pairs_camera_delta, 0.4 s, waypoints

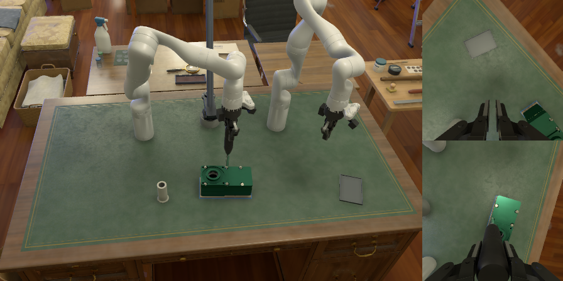R 72 -32 1522, -2 71 71, 29 68 -67, 36. L 455 -27 1533, -3 71 71, -61 55 -57, 10. Camera 1349, 2 -70 -71

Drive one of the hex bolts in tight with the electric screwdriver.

R: position x=+1 y=+5 z=+4 rotation rx=-0.2 ry=-0.3 rz=+0.3 grip=-36
